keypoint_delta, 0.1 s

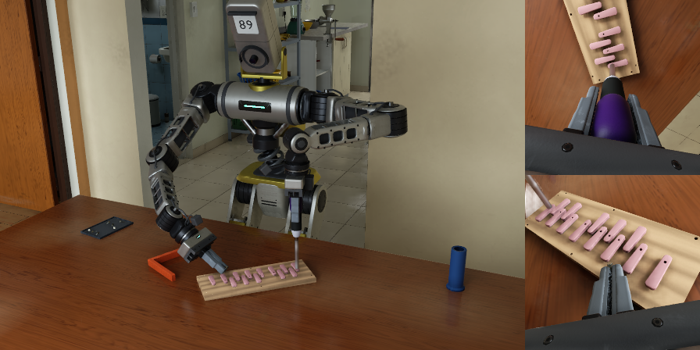R -130 799 1511, 73 57 -39, -48 0 -88, 2. L 79 644 1519, 0 100 0, 20 0 98, 34. Base. Camera 829, -1 33 94, 100 2 0

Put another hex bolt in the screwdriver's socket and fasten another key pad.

R501505500500502504496502496 L500501498497500492501500512 B500500500
